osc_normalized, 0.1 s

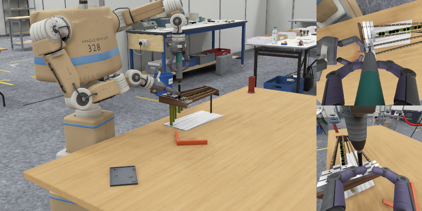R 401 152 181, 64 65 -41, 72 -70 0, 10, tips 0 -14 130, 0 13 130. L 397 177 275, 1 0 -100, 46 89 0, 24, tips 0 22 130, 0 -19 130. Base. Camera 1088 -1554 640, -40 87 -27, 91 41 -3

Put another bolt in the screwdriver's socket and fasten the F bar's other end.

[0.000, 0.000, 0.000, 0.000, 0.000, 0.000, 0.84, 0.000, 0.000, 0.000, 0.000, 0.000, 0.000, 0.001, 0.000, 0.031, 0.000, 0.000, 0.000, 0.86, 0.000, 0.000, 0.000, 0.000, 0.000, 0.000, 0.000, 0.000, 0.000]
